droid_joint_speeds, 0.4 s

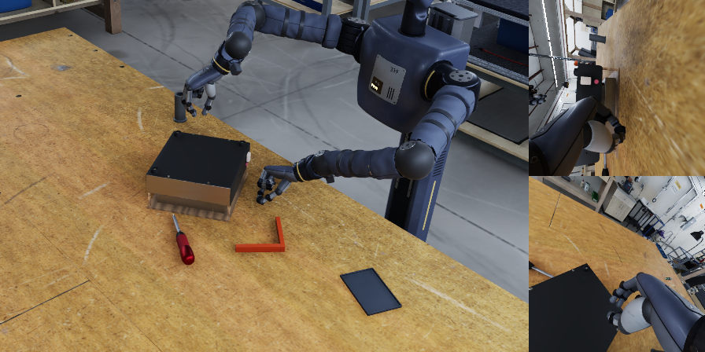R joints 99 37 -90 91 61 -88 78, 639 -199 251, 0 -1 -100, 91 -42 1, 14, tips 15 32 124, 23 61 125, 6 61 125, -10 40 66, -21 39 59. L joints 82 28 -118 108 0 -34 40, 533 -11 26, 67 -2 -74, -8 99 -9, 0, tips 15 -40 124, 17 -57 126, 6 -45 63, -10 -43 56, -22 -42 51. Torso joints 630. Base. Camera 1475 1273 1152, -49 -67 -55, -83 56 6

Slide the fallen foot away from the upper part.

[0.00, 0.00, 0.00, 0.00, 0.00, 0.00, 0.00, 0.86, 0.000, 0.000, 0.000, 0.000, 0.000, 0.000, 0.000, 0.000, 0.000, 0.000, 0.000, 0.000, 0.000, 0.000, 0.000, -0.08, 0.01, 0.01, 0.03, -0.07, -0.05, 0.00, 1.00, 0.000, 0.000, 0.000, 0.000, 0.000, 0.000, 0.000, 0.000, 0.000, 0.000, 0.000, 0.000, 0.000, 0.000, 0.000, 0.000, 0.000, 0.000, 0.000]
